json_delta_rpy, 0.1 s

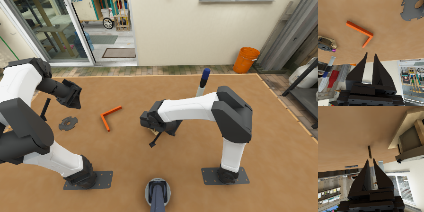R 275 -90 808, 51 -51 -69, 70 71 0, 13. L 341 380 930, 38 -32 -87, 63 78 0, 20. Camera -82 -2 1403, 66 -2 -75, -3 -100 0

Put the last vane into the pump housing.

{"right": {"position": {"x": 0.3, "y": -0.1, "z": -2.7}, "rotation": {"roll": 0.1, "pitch": 0.0, "yaw": 0.2}, "grip": 0.11}}
